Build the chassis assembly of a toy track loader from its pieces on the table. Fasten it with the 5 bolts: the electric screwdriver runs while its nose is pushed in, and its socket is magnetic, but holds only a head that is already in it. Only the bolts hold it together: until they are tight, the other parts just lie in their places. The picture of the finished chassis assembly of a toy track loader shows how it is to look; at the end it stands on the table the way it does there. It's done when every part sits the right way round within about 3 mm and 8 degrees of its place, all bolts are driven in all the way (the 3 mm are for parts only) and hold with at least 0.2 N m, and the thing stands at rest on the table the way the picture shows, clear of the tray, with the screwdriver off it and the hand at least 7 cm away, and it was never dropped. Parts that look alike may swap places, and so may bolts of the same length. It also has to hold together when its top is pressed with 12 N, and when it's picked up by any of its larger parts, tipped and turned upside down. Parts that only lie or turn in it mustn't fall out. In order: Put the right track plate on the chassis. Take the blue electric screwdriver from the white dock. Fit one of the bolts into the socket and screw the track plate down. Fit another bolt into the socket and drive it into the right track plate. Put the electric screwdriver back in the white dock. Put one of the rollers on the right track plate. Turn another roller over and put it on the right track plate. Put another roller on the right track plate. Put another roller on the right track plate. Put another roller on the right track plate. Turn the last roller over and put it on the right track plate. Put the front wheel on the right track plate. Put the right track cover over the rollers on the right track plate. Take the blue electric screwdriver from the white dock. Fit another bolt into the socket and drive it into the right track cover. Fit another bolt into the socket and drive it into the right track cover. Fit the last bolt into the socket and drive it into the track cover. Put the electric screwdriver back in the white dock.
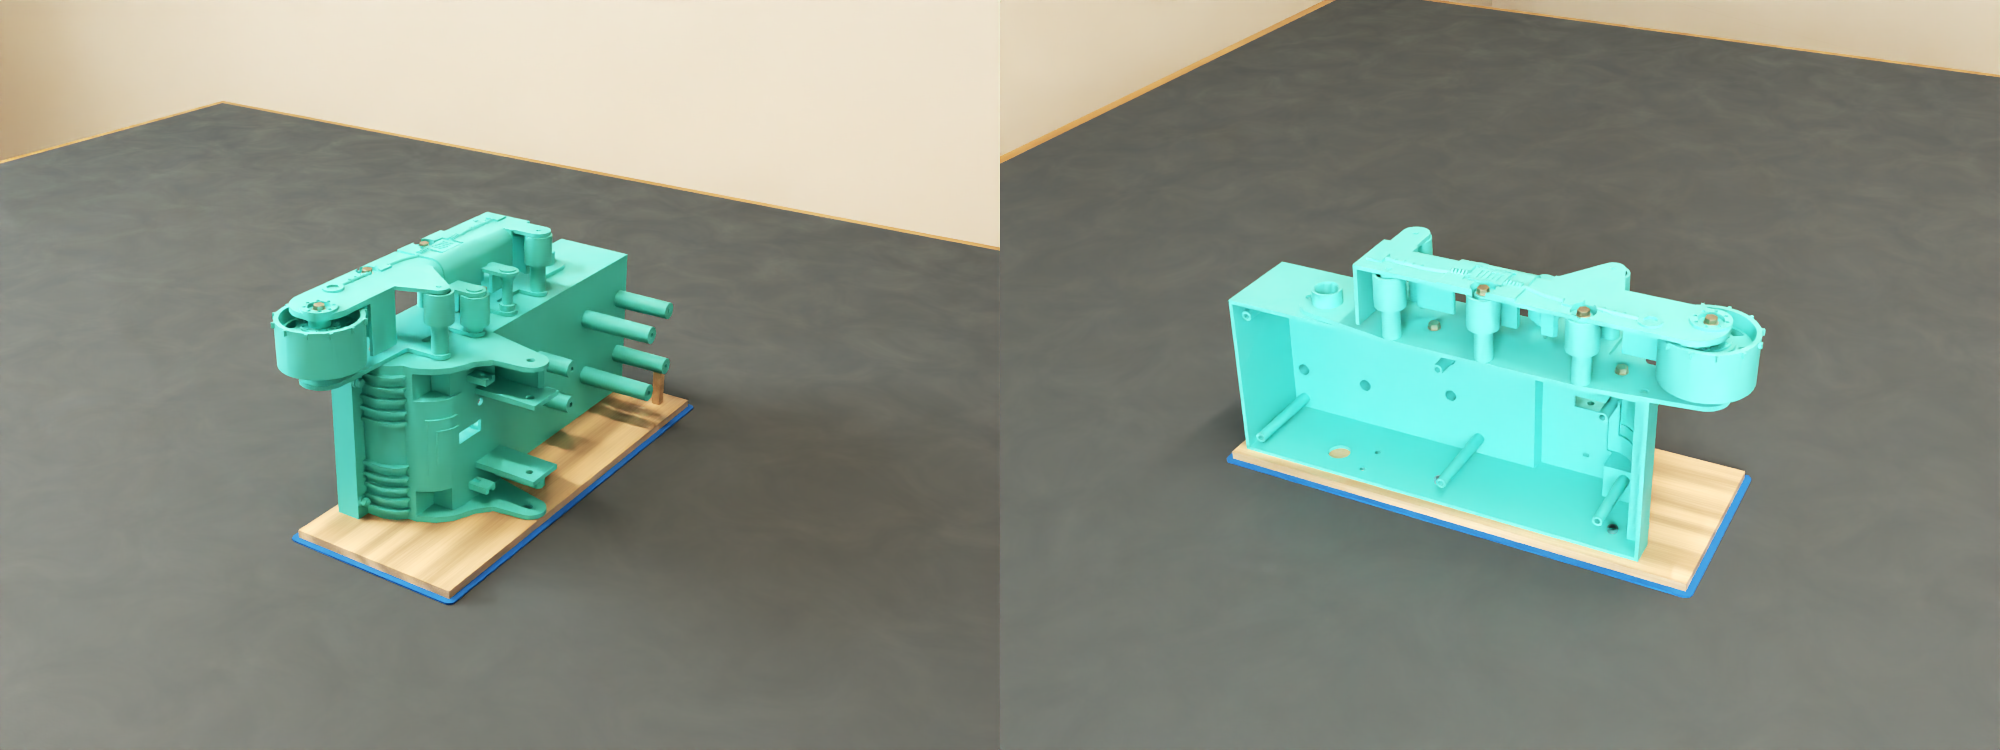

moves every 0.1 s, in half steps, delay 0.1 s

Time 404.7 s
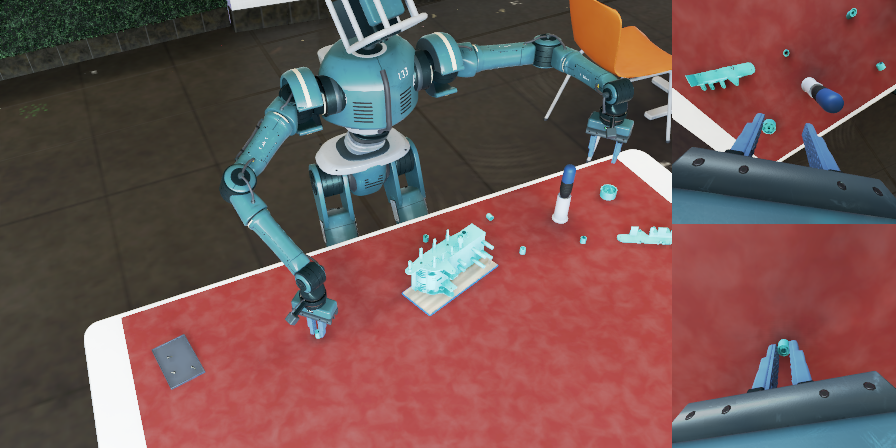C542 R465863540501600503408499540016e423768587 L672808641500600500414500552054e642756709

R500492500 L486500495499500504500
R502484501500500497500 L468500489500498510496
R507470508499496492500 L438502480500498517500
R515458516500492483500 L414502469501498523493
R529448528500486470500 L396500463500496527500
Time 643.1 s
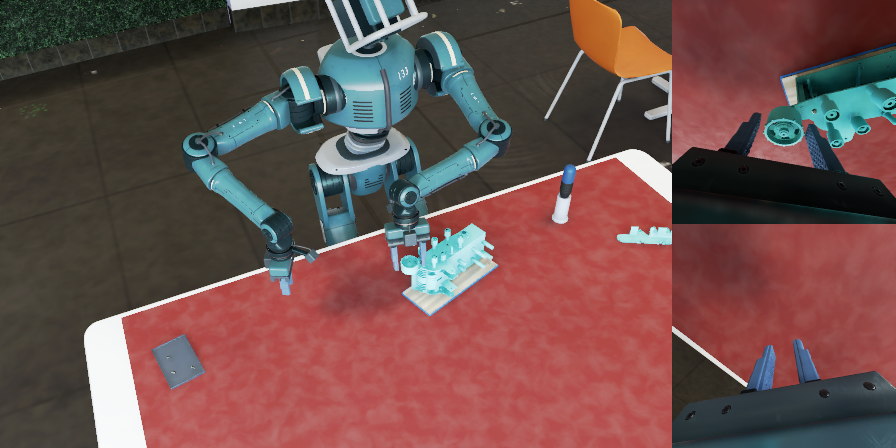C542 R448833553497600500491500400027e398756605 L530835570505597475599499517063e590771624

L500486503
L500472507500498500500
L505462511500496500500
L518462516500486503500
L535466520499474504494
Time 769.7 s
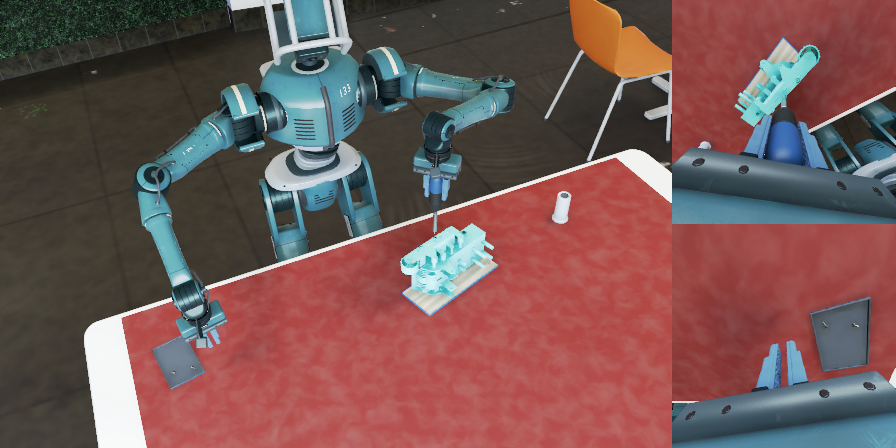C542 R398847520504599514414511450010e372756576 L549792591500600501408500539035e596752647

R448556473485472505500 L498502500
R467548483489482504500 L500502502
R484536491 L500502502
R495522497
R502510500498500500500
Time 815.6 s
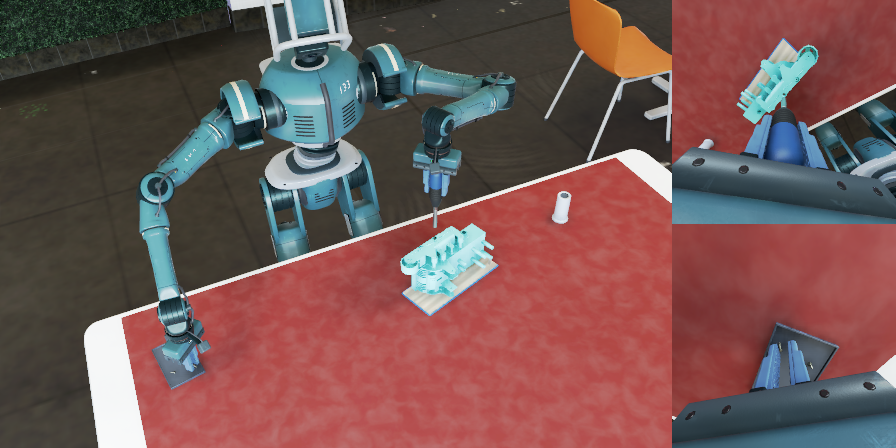C542 R384862516498600501471500404013e372763577 L548788591500600501408500539034e595749646

R492498509500450500500
R495498507500460498500
R495500505500474498500
R496500501500486500500
hold
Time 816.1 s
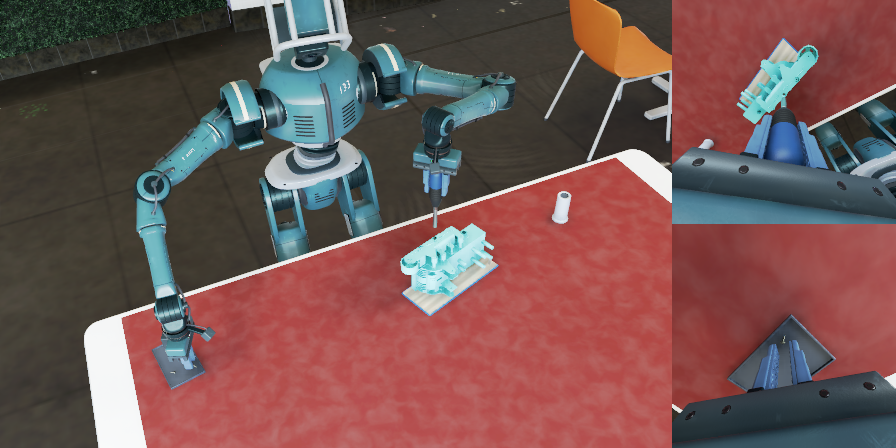C542 R383862517498600501501501400016e370763578 L548788591500600501408500539034e595749646

hold
hold
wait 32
R500504500
R500508500
R500510500
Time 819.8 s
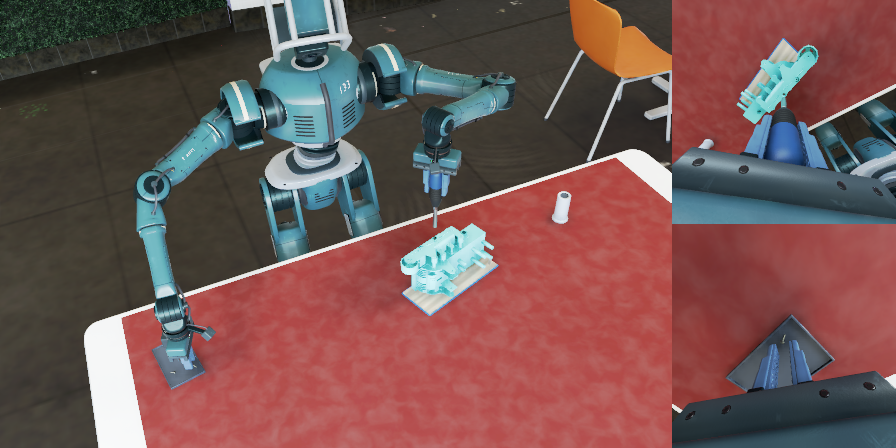C542 R383862517498600500502500400016e371763578 L548788591500600501408500539034e595749646

R500510502
R502508502
R502506500
R500506500
R500506500
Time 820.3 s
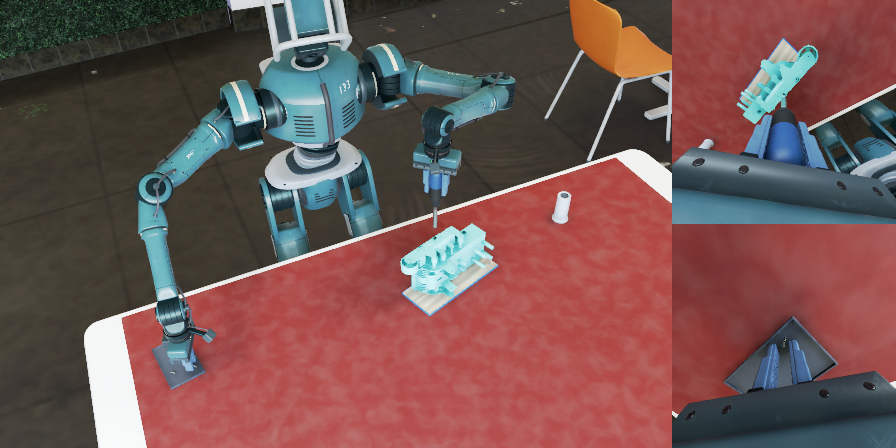C542 R383864517498600500502501400016e371764578 L548788591500600501408500539034e595749646

hold
hold
R500502500500498500484
hold
R500502500500500500500
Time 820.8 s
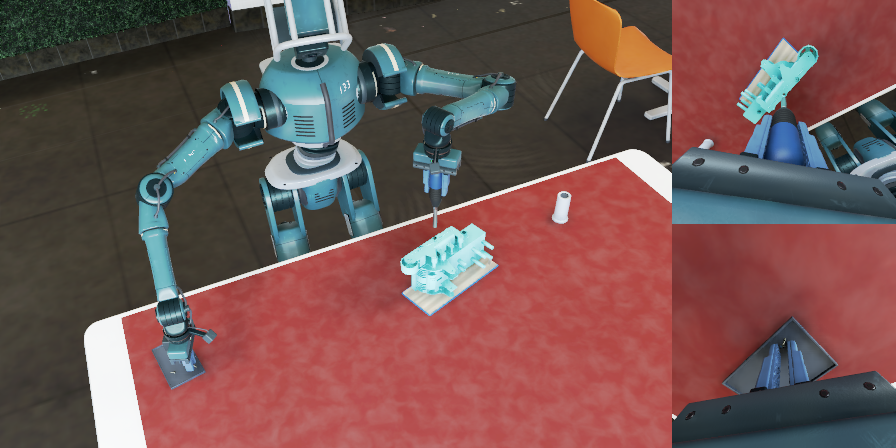C542 R383865517498600500503500400008e372764578 L548788591500600501408500539034e595749646

hold
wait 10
R496500499
R490498498
R485496495
R483498493
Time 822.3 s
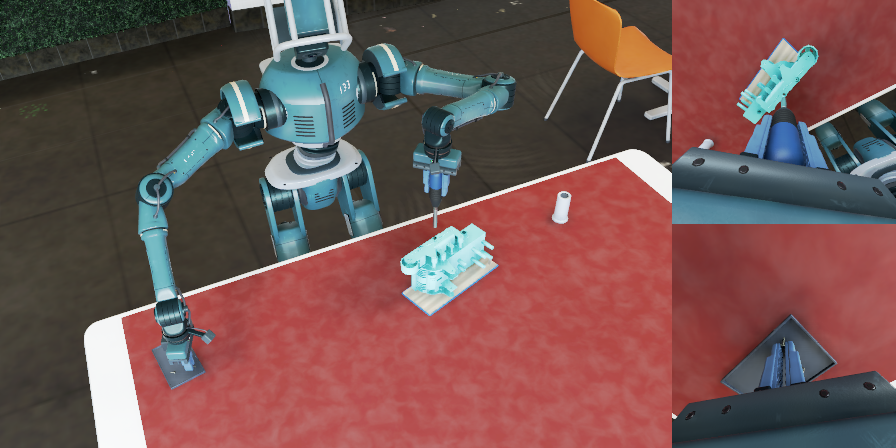C542 R382865517498600500503500400006e372764578 L548788591500600501408500539034e595749646

R487500495
R493502496500500500515
R496502497500500500510
hold
hold
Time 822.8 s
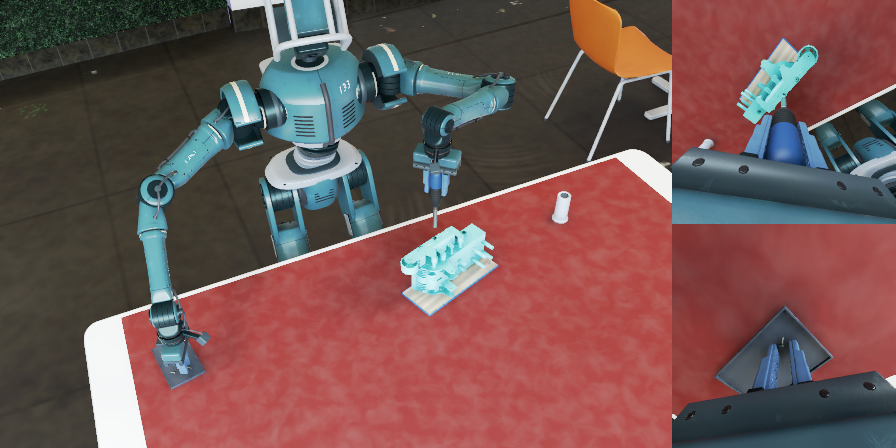C542 R379865516498600500503500400016e372765578 L548788591500600501408500539034e595749646

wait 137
R500498500
R500494500500502500500
R502490500500510500503
R508486500500520500500
R517488497500532500492
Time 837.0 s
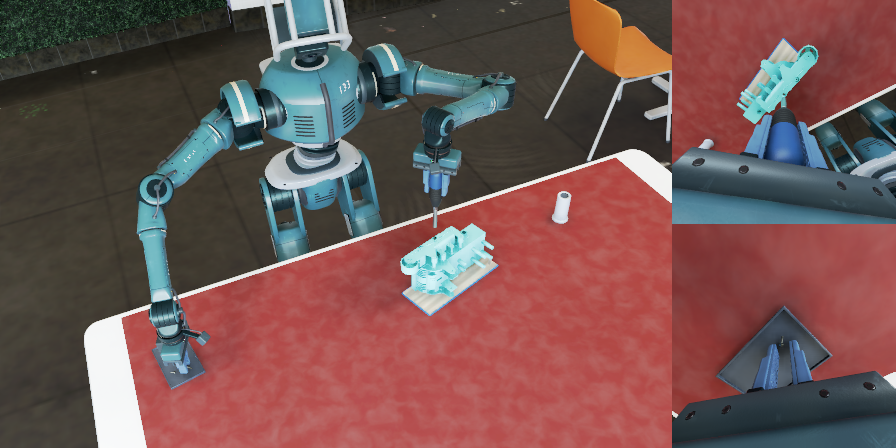C542 R379864515498600500500500400019e372765578 L548788591500600501408500539034e595749646

R523492496500542500500
R521496496500542500500e508490491
R515500499500530502500
R508500500498518502500
hold
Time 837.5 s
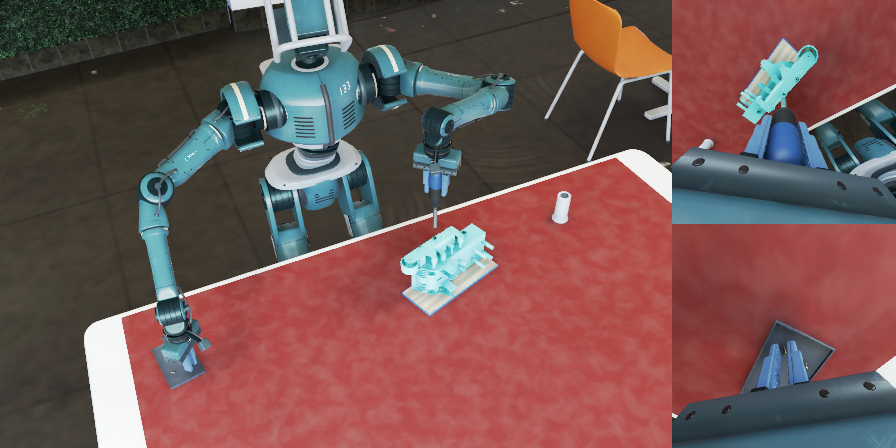C542 R384862515497600501469500405011e373762577 L548788591500600501408500539034e595750646

R500500500
hold
hold
hold
hold
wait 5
